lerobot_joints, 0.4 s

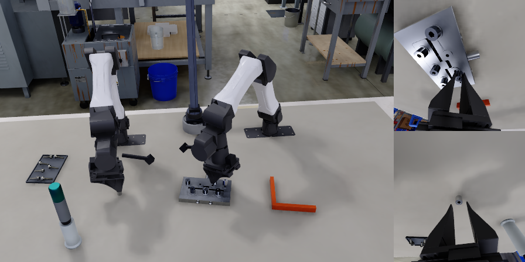R joints 3 8 114 56 101 79, 356 -272 38, 5 -19 -98, 97 24 0, 31. L joints 41 29 86 64 102 89, 355 35 37, 14 15 -98, -74 67 0, 15. Camera 1211 -80 847, -81 6 -58, 8 100 -1
{"right_j1.pos": 3.4, "right_j2.pos": 8.0, "right_j3.pos": 114.1, "right_j4.pos": 56.0, "right_j5.pos": 101.1, "right_j6.pos": 79.4, "right_grip.pos": 41, "left_j1.pos": 40.6, "left_j2.pos": 28.9, "left_j3.pos": 86.2, "left_j4.pos": 64.4, "left_j5.pos": 101.6, "left_j6.pos": 88.5, "left_grip.pos": 20}

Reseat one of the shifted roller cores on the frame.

{"right_j1.pos": 3.4, "right_j2.pos": 8.0, "right_j3.pos": 114.1, "right_j4.pos": 56.0, "right_j5.pos": 101.1, "right_j6.pos": 79.4, "right_grip.pos": 41, "left_j1.pos": 40.6, "left_j2.pos": 29.2, "left_j3.pos": 83.9, "left_j4.pos": 66.2, "left_j5.pos": 101.6, "left_j6.pos": 88.5, "left_grip.pos": 16}
